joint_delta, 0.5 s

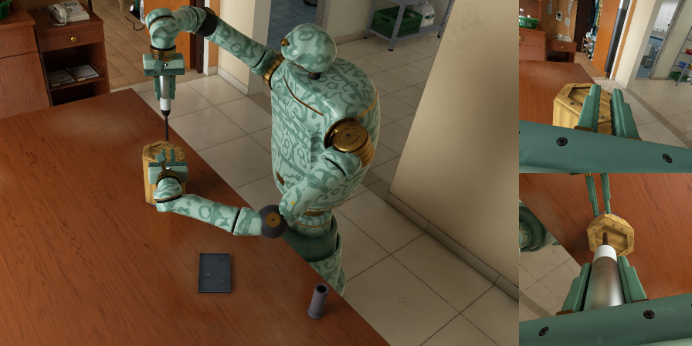R joints 134 20 -98 72 -108 130 -74, 522 -115 439, 0 0 -100, 99 -17 0, 31. L joints 67 16 -55 67 -65 79 -104, 536 -60 264, -26 -97 -1, -97 26 -1, 14. Torso joints 280. Base. Camera 835 1080 1133, -38 -69 -62, -90 42 9

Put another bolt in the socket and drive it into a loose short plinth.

R499540477504494493461469 L556622431563381576323496 B500500500
